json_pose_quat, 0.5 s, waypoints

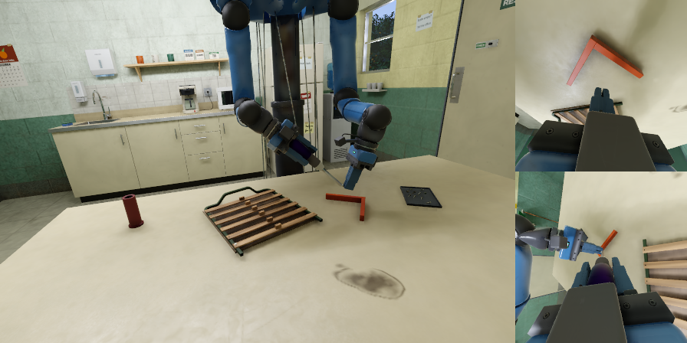R 495 -2 194, 17 76 -62, 50 -61 -61, 40. L 490 130 83, 1 -32 -95, 100 1 1, 2. Base. Camera 1224 -130 412, -94 -4 -33, -2 100 -8
{"right": {"position": [0.495, -0.002, 0.194], "rotation": [0.392, -0.878, -0.202, -0.186], "gripper": 0.040}, "left": {"position": [0.490, 0.130, 0.083], "rotation": [0.118, 0.696, 0.700, -0.113], "gripper": 0.002}, "base": [0.000, 0.000, 0.000]}

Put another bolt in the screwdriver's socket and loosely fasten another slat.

{"right": {"position": [0.494, -0.002, 0.195], "rotation": [0.392, -0.878, -0.202, -0.187], "gripper": 0.030}, "left": {"position": [0.490, 0.128, 0.085], "rotation": [0.118, 0.695, 0.701, -0.113], "gripper": 0.000}}
